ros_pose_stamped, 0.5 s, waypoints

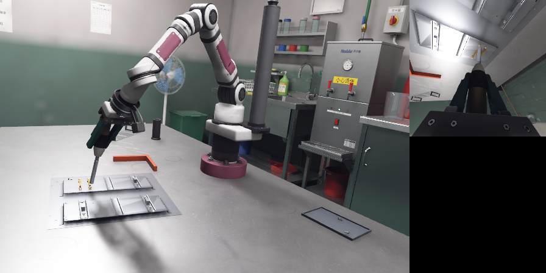R 467 23 139, 25 -54 -81, 96 22 15, 33. Camera 711 862 376, -57 -79 -22, -82 56 10
pose: {position: {x: 0.4665, y: 0.0225, z: 0.1390}, orientation: {x: 0.611, y: 0.728, z: -0.132, w: 0.282}}
gripper: {position: 0.0333}

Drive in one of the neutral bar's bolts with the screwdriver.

pose: {position: {x: 0.4683, y: 0.0228, z: 0.1356}, orientation: {x: 0.637, y: 0.706, z: -0.144, w: 0.273}}
gripper: {position: 0.0006}
